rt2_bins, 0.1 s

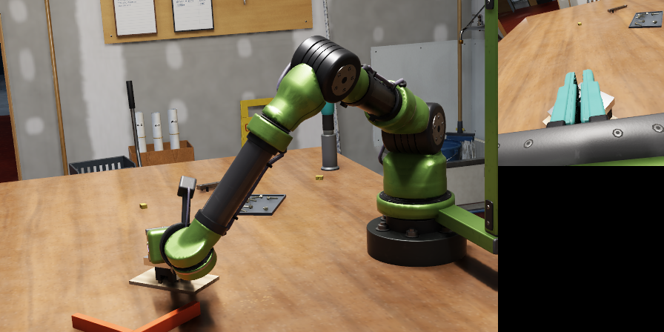R 420 -30 78, 0 -99 -17, -100 1 0, 8. Camera 561 1185 455, -22 -95 -22, -97 24 -7

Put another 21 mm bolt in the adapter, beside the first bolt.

0 128 128 127 128 128 128 255
